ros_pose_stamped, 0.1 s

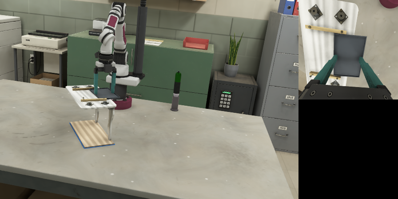R 393 39 206, 0 0 -100, -63 78 0, 71. Camera 1778 473 669, -94 -15 -32, -19 98 9
pose: {position: {x: 0.3935, y: 0.0395, z: 0.2060}, orientation: {x: 0.334, y: -0.943, z: -0.001, w: 0.001}}
gripper: {position: 0.0706}

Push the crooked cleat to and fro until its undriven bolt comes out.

pose: {position: {x: 0.3955, y: 0.0366, z: 0.2060}, orientation: {x: 0.354, y: -0.935, z: -0.002, w: 0.002}}
gripper: {position: 0.0800}
